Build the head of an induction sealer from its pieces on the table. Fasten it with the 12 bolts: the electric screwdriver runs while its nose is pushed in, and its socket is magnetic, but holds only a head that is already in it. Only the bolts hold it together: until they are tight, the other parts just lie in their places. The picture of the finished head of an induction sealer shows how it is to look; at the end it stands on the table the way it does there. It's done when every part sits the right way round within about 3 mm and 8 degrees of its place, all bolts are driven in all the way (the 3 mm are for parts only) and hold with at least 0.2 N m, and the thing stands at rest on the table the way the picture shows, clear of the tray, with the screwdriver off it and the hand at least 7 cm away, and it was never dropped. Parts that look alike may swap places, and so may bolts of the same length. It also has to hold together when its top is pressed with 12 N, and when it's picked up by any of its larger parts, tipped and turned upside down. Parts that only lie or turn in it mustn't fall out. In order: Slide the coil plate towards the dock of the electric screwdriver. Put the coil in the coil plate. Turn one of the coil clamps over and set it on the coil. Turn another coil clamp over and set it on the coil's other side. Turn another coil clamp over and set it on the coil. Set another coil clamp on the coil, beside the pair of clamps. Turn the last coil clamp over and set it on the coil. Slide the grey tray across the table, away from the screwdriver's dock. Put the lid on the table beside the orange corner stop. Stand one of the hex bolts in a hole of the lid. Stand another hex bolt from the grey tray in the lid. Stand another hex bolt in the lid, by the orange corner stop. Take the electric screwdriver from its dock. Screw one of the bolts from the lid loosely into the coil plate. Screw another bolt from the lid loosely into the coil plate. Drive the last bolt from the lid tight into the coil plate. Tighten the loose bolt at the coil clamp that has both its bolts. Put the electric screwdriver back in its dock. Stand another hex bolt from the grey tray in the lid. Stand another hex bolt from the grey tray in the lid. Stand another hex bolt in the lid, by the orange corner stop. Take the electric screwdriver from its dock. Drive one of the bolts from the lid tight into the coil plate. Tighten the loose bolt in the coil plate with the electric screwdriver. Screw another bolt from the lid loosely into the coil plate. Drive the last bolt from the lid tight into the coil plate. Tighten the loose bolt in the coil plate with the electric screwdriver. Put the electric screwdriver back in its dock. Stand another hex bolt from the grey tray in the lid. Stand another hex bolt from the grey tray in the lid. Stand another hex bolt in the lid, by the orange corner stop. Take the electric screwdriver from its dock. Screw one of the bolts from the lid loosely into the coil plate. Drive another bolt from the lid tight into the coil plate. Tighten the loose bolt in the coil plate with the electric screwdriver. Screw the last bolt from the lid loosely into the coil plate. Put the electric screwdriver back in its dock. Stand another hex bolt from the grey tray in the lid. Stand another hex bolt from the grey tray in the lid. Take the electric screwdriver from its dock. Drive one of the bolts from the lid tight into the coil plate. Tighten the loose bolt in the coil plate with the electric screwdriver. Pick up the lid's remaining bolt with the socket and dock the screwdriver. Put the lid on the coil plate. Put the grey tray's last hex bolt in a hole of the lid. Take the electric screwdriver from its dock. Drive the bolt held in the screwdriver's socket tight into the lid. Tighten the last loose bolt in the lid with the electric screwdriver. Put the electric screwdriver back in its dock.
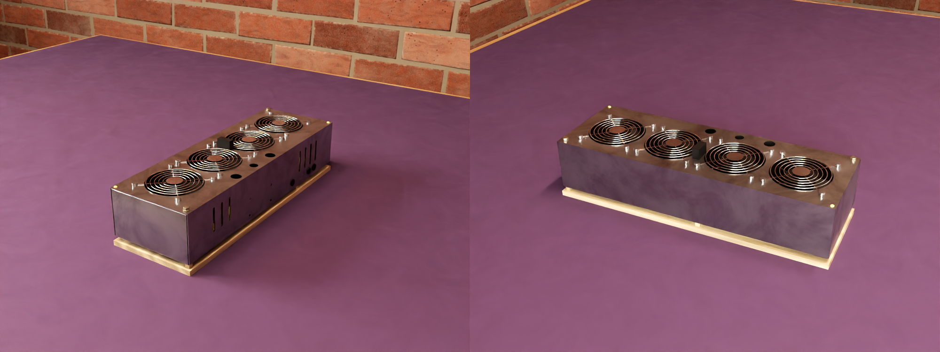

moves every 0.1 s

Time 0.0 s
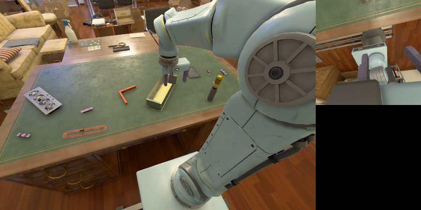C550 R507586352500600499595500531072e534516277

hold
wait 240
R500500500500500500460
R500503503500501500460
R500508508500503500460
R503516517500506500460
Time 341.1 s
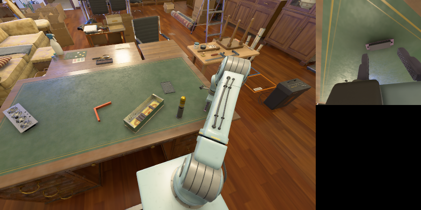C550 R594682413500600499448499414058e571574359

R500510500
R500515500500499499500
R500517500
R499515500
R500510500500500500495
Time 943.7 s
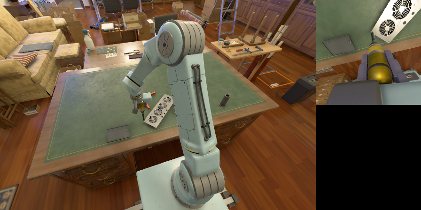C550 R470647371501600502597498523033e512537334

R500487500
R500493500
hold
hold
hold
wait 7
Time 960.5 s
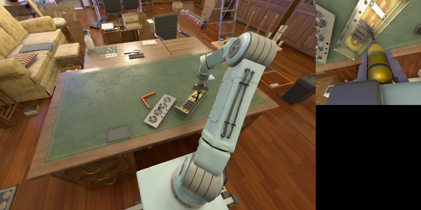C550 R565645411499600503597500524033e566548342

R501470501
R502476501
R506485501
R517489500
R530489499
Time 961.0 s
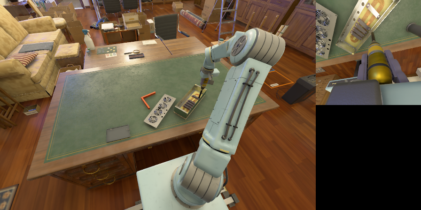C550 R570634411499600503597501524033e566544338

R542488498
R550487498
R554486497
R553486497
R551486497
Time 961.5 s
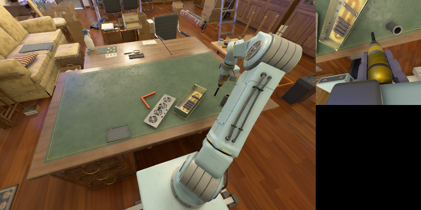C550 R594628410498600503597501524033e576547335

R551487497500500499500
R548488496
R542489496
R532491498e515511499
R520495499
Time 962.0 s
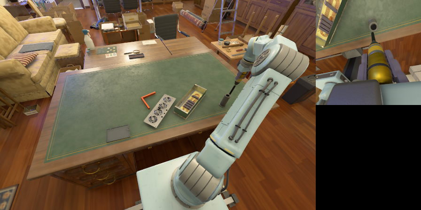C550 R619622409499600503597501524033e585553335

R509497500
hold
R500499500
hold
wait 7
R499502503
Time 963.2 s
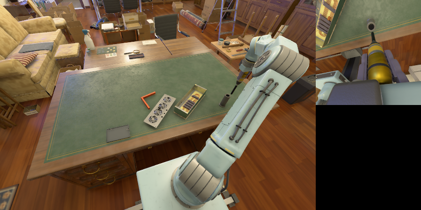C550 R620622409499600503597500524033e586554335

R498507506
R498515509
R499521510
R499530508
R498535505
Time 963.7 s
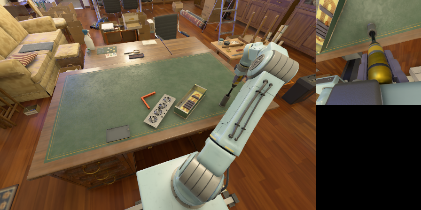C550 R619632413499600503597501524033e588560339

R499536501
R500536500
R501533499
R501528500
R501520500
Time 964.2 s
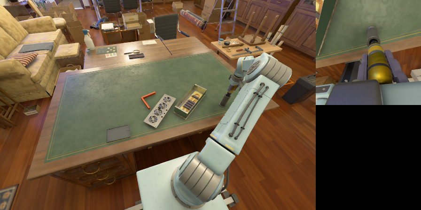C550 R619652413499600503597501524033e591567343

R501514499
R500508499
R500504499
R501502500
R501501500
hold
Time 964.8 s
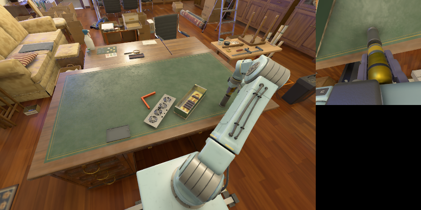C550 R619655413499600503597501524033e592569344

hold
hold
R501501500500500500514
R501501500500500500509
hold
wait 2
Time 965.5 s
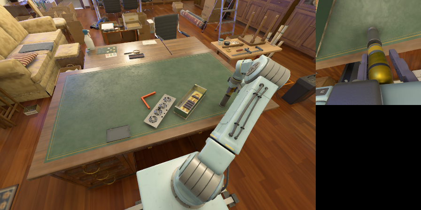C550 R619655413499600503597501524042e592569343

hold
hold
hold
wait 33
R500501500
R499497499
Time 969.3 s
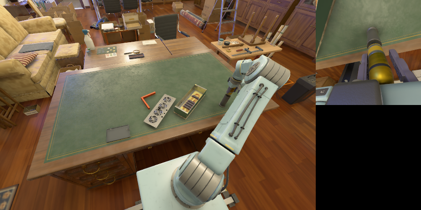C550 R619655413499600503597501524042e592569343

R497490499
R497479500
R498467501
R500462501e495486493
R500465501
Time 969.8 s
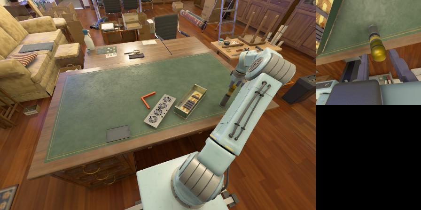C550 R618640413499600503597500524042e589563341

R498475500499501500500
R492485497
R483490493500502500500
R471489490500505500500
R459489488500506500465
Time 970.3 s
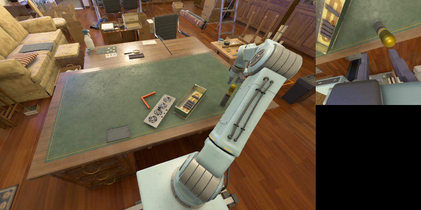C550 R609632410499600502598500518042e584554337

R454492486499506500500
R451494484499507500500
R448495483500508500500e475474486
R446494482500508500500
R447495482499507500500
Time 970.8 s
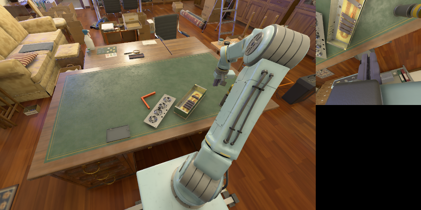C550 R581629400500600502600500505004e570539330

R447496484499507500500
R447496484499507501500
R448495484500507501500
R448496487500507500500
R449497488499507500500
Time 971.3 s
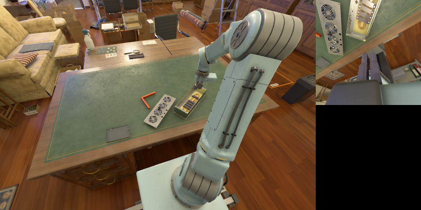C550 R552627392501600501600499491004e554530324

R449498487499507500500
R448498485499507501500e479492492
R449498485500507501500
R451500486500507500500
R449502484499507500500
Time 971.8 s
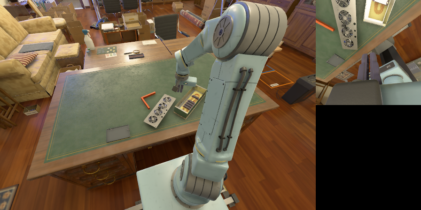C550 R525626384501600501597499477004e541526320

R449503483499508500500
R450503482500508500500
R449503482500507501500
R449503483499507501500
R450504484499507500500e482502504
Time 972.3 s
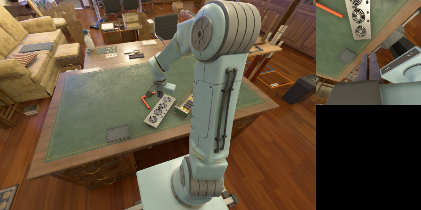C550 R497628374501600500593499463004e529525318

R449505485500507500500
R449505485500507501500
R447505484500507501500
R449507484500507500500
R454512485499507500500
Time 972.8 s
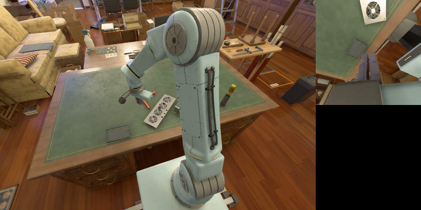C550 R470632365502600500587498451004e516528321

R461521488499506501500
R471534492500504501500
R481544495
R488550496500501500500
R492552495500501500500e476526523
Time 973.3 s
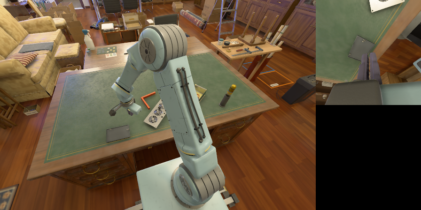C550 R457653361501600499584498446004e501538330

R492552494500502500500
R490552495
R489551497500501501500
R491546498500501501500
R494535498
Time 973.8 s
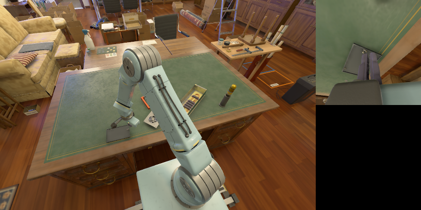C550 R453680359501600499583499444004e486555340

R496524497
R497515499
R498510501
R498511500
R498511497
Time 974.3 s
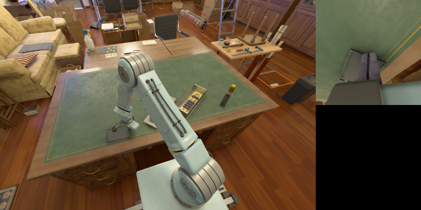C550 R451688359501600499583499444004e480562342

R497508495
R497504494
R496503492
R495503490
R494504490
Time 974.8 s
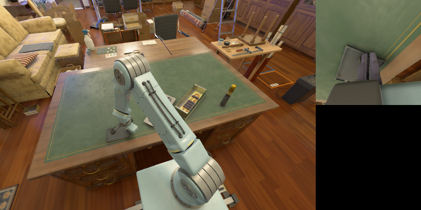C550 R449689355501600500583499444004e477563340

R494504492
R493504492
R493502491499500500500
R494497492
R497489495500500500500
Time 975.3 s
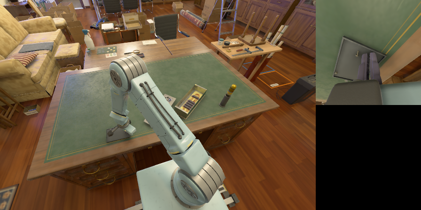C550 R447688352501600500583499444004e475562338

R499480498
R500477499500500500508e514484497
R500481500
R500488501
R500495500
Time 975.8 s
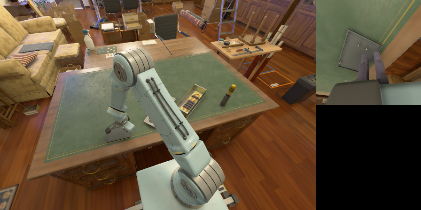C550 R447678352501600500583499444012e480555335

hold
hold
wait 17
R498500501500498500495
R493501503500493500500
R486502505500487500500
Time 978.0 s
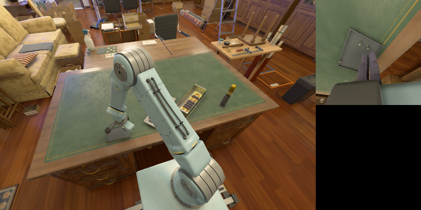C550 R445678353501600500585499448003e480555336

R475504509500478500500
R466505512500469500500
R462506513500465500500
R462507512500465500500
R466511511500469500500
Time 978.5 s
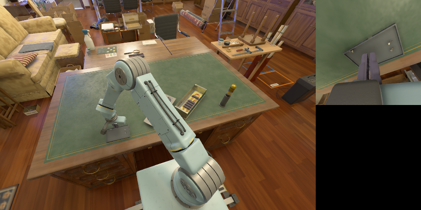C550 R428681358501600499600499500004e476566342

R473515508500475500500
R483516504500485500500
R492514500501493500500
R498509496
R501505494500500501500
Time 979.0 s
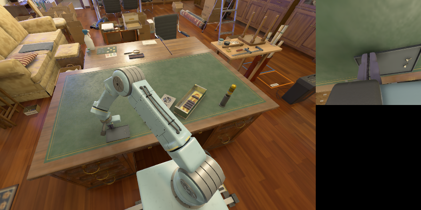C550 R420688360502600500596499526004e471576345

R502505492
R503505491
R502503490
R502501490
R501495492
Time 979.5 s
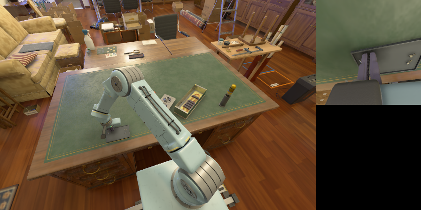C550 R421689355501600500597499526004e470575343

R500487496
R501479499
R501476501500500500508e511485500
R500480501
R499488500
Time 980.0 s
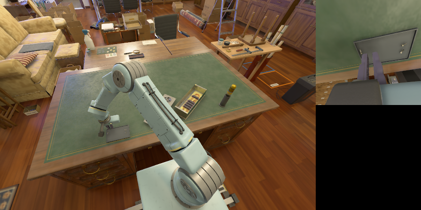C550 R421679355501600500597499526012e474568342

R499494499
R500498500
hold
hold
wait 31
R500500500500500500495
